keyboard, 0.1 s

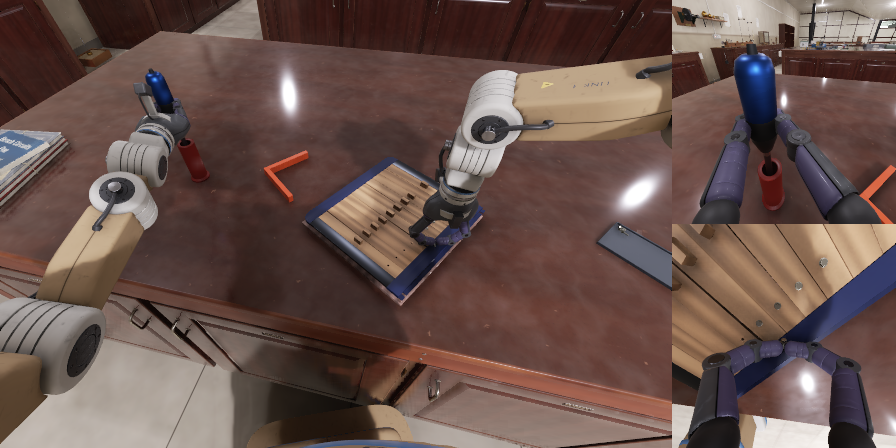R 205 506 365, 0 100 0, 100 0 0, 1, tips 0 -10 130, 0 8 130. L -337 330 608, -11 10 99, 99 -3 11, 17, tips 0 -9 150, 0 -42 157. Base. Head -8 50. Camera 533, 0 77 64, 100 0 0

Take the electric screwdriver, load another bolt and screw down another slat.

R> d2 r1 x1 L> x14 thumb 0 0 -1
